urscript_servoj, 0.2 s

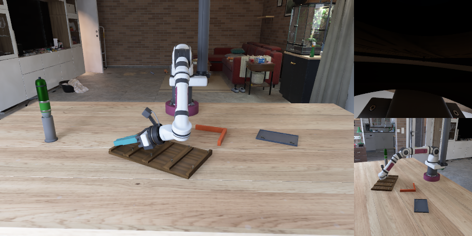R joints -1 82 57 -98 105 -72, 440 -215 32, -28 -91 -32, 96 -29 0, 6. Camera 1231 17 410, -94 -3 -34, -3 100 0
servoj([-0.0101, 1.4331, 0.9950, -1.7114, 1.8402, -1.2551])
rq_move(235)

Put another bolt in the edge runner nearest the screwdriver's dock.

servoj([-0.0104, 1.4377, 0.9911, -1.7106, 1.8389, -1.2541])
rq_move(238)
